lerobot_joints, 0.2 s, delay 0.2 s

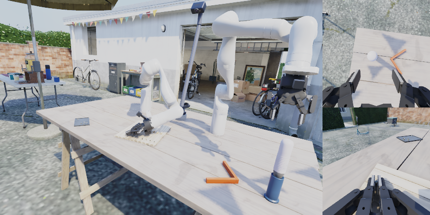R joints 47 74 -28 78 -99 -96 25, 519 -41 34, 61 -66 -43, -73 -68 0, 6. L joints -4 32 71 89 -50 75 -106, 460 672 297, 34 5 -94, 14 -99 0, 71. Camera 1170 656 466, -78 -57 -27, -60 80 6
{"right_j1.pos": 46.7, "right_j2.pos": 73.7, "right_j3.pos": -27.6, "right_j4.pos": 77.6, "right_j5.pos": -99.3, "right_j6.pos": -95.6, "right_j7.pos": 24.7, "right_grip.pos": 7, "left_j1.pos": -4.0, "left_j2.pos": 31.9, "left_j3.pos": 71.5, "left_j4.pos": 89.4, "left_j5.pos": -49.8, "left_j6.pos": 74.8, "left_j7.pos": -105.8, "left_grip.pos": 83}

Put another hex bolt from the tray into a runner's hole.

{"right_j1.pos": 46.3, "right_j2.pos": 74.1, "right_j3.pos": -28.4, "right_j4.pos": 77.5, "right_j5.pos": -98.6, "right_j6.pos": -96.2, "right_j7.pos": 24.5, "right_grip.pos": 25, "left_j1.pos": -4.0, "left_j2.pos": 31.9, "left_j3.pos": 71.5, "left_j4.pos": 89.4, "left_j5.pos": -49.8, "left_j6.pos": 74.8, "left_j7.pos": -105.9, "left_grip.pos": 83}
